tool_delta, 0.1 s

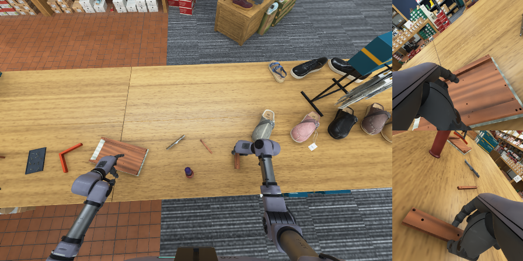R 254 870 187, 0 100 0, -96 0 28, 13, tips 15 27 124, 22 65 125, 5 45 63, -12 43 55, -28 40 51. L -430 813 108, 0 100 0, 0 0 -100, 71, tips 15 12 123, 26 -104 124, 5 -43 75, -11 -40 67, -27 -37 62. Base. Head 0 69. Camera 1645, 0 93 36, 100 0 0

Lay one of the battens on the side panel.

R500500500500500500487t503513496i499488496m500500500r500500500l500500500 L500500500500500500499t500500500i500501500m500500499r500500500l500500498 B500500500
